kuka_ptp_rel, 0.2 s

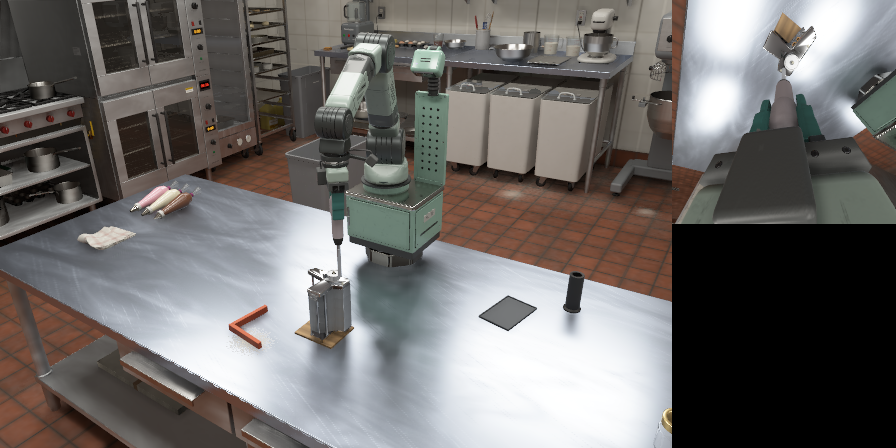R joints -24 24 -8 92 4 64 61, 470 116 368, 0 0 -100, -73 -68 0, 34. Camera 1507 891 947, -72 -54 -43, -59 81 -4

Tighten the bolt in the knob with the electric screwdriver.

PTP_REL {A1 1.27, A2 -1.46, A3 -0.39, A4 1.01, A5 -0.07, A6 0.45, A7 -1.66}
GRIP(1.4)
